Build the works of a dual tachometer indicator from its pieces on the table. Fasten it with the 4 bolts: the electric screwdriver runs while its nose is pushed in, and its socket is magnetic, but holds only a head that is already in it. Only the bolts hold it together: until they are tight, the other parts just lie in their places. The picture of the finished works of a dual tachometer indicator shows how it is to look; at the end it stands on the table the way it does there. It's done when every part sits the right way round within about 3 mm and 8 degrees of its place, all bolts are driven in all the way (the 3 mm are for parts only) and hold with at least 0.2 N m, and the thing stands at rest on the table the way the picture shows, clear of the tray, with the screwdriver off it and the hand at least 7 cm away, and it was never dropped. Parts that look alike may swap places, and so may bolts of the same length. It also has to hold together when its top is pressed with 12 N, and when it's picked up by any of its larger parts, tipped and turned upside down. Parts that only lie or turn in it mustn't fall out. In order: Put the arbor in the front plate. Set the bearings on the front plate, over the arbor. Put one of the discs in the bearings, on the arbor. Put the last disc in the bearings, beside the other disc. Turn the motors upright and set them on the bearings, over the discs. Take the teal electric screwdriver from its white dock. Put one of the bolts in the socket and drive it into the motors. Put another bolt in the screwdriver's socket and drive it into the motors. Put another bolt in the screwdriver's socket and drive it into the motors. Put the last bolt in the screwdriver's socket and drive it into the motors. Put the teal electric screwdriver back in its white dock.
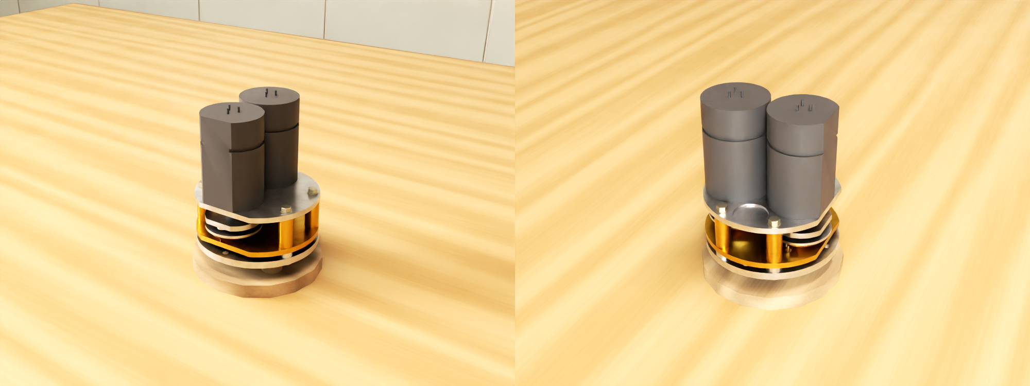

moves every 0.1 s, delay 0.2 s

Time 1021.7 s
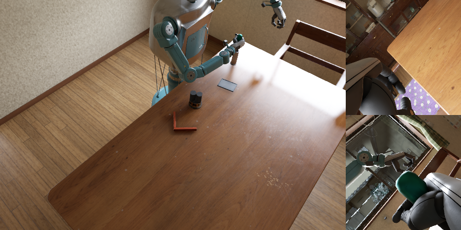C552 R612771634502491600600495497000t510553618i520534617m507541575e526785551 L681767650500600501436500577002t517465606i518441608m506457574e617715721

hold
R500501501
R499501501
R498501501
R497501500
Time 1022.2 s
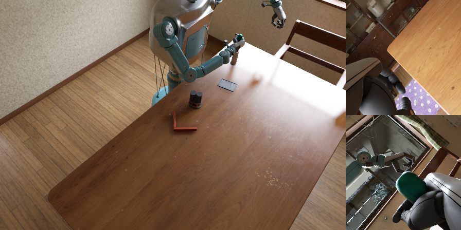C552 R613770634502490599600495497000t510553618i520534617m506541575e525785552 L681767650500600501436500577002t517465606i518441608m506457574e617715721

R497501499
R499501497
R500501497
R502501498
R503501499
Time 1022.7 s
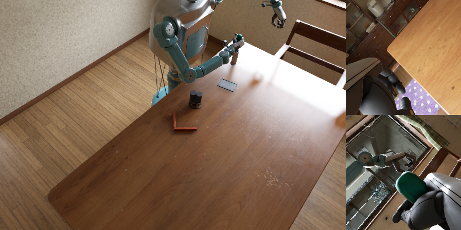C552 R612770633502490599600495498000t510553618i520534617m506541575e524786552 L681767650500600501436500577002t517465606i518441608m506457574e617715721

R504501500e502499502
R503501502e503498501
R502501503e504498500
R500501504e503498499
R498500503e501499499
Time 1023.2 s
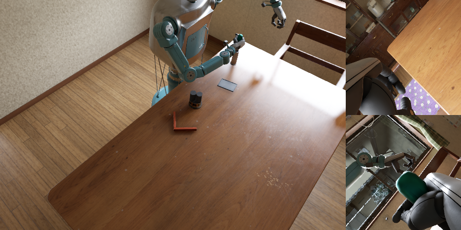C552 R613770634502489599600495497000t510553618i520534617m506541575e526785552 L681767650500600501436500577002t517465606i518441608m506457574e617715721

R496500501e498501499
R495500499e496502499
R497500498e496502499
R499500497e498501500
R502500497
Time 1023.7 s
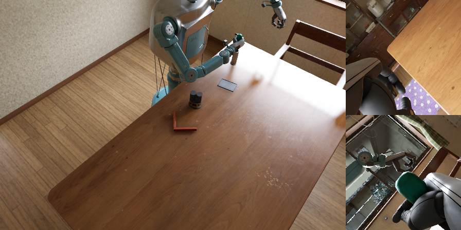C552 R612770634502490599600495498000t510553618i520534617m506541575e525785550 L681767650500600501436500577002t517465606i518441608m506457574e617715721

R502501498e500501502
R502503500e500501503
R501505500
R501506500
R501507500
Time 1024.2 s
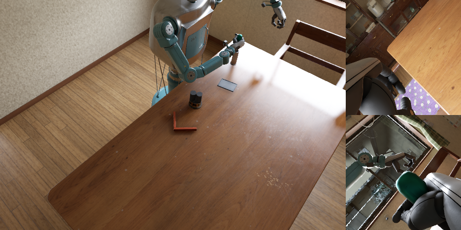C552 R612770634502489599600495497000t510553618i520534617m506541575e525785551 L681767650500600501436500577002t517465606i518441608m506457574e617715721

Rt510520489
hold
hold
R501506499
hold
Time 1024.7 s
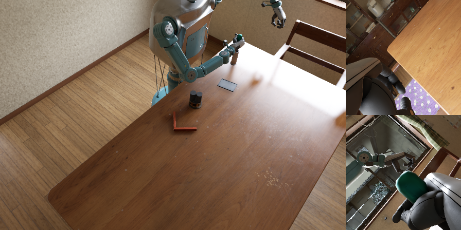C552 R612771634502491600600495497000t510553618i520534617m507541575e526784550 L681767650500600501436500577002t517465606i518441608m506457574e617715721

hold
R501503499
R501500498
R502500499
R502500500
R500500501
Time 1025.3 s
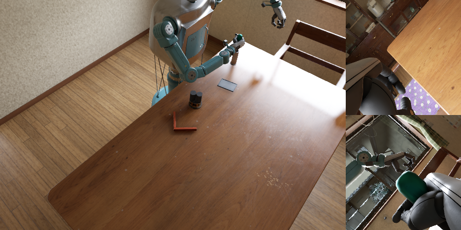C552 R612771634502491600600496497000t510553618i520534617m506541575e526784550 L681767650500600501436500577002t517465606i518441608m506457574e617715721

R499500501
R498501501
R498501500e497503502
R498501499
R499501498
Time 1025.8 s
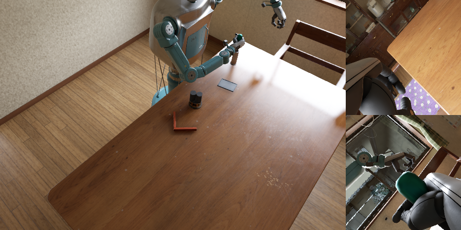C552 R612770634502490599600495497000t510553618i520534617m506541575e526784550 L681767650500600501436500577002t517465606i518441608m506457574e617715721

R500500497e498501501
R501500497e499500500
R502500498
R504501499
R504501501
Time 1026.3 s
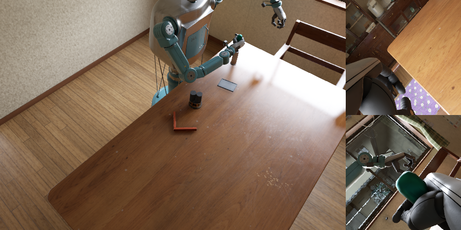C552 R612770633502489599600495498000t510553618i520534617m506541575e525785550 L681767650500600501436500577002t517465606i518441608m506457574e617715721

R503501503
R500501504
R498501504
R496501503
R495501501
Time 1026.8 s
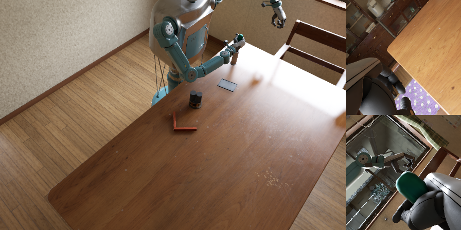C552 R613770634503490599600496497000t510553618i520534617m506541575e526784550 L681767650500600501436500577002t517465606i518441608m506457574e617715721

R496501499
R498501498e496503502
R500501498e498502502
R502501499
R502503500
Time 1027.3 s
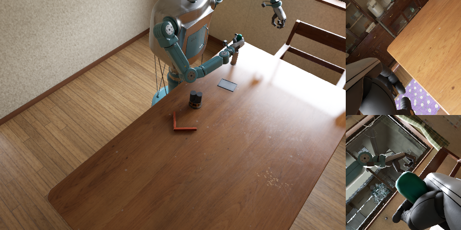C552 R612770634502490599600495498000t510553618i520534617m506541575e525785550 L681767650500600501436500577002t517465606i518441608m506457574e617715721

R501505501
R500506501
R500508500
hold
hold
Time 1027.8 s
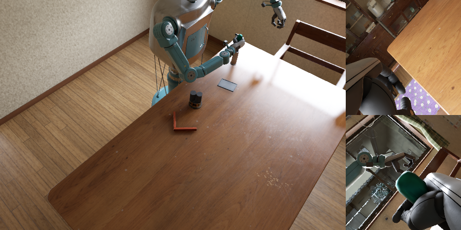C552 R612771634502490599600495497000t510553618i520534617m506541575e526785551 L681767650500600501436500577002t517465606i518441608m506457574e617715721

Rt508518490i502489492
hold
Ri502489493
Ri502490494
hold
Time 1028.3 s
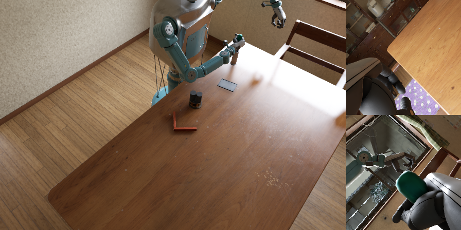C552 R613771634502491600600495497000t510553618i520534617m507541575e526784550 L681767650500600501436500577002t517465606i518441608m506457574e617715721

hold
Ri502489492
hold
hold
hold
hold
hold
hold
hold
Rt508517491
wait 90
R499505500e494506509
R499502500e495505507
R500500500e497504506
R500498500e498504505
R500498500e498503504
R500497500e499501503
